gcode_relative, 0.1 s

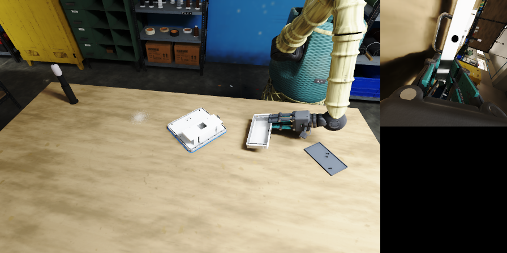R 577 -296 65, -19 -91 -37, -7 -37 93, 25. Base. Camera 1299 -558 750, -67 -12 -73, -17 99 -1

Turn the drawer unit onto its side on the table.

G91 G1 X-1.1 Y-4.7 Z5.8 A3.6 B-0.7 C1.0 S13.7
